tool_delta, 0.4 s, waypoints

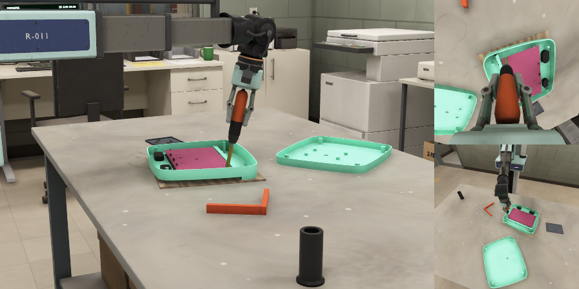R 48 310 1579, -22 98 1, -98 -22 3, 30. Base. Camera 473, 0 23 97, 100 1 0

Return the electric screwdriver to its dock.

R498494510500506482490 B500500500
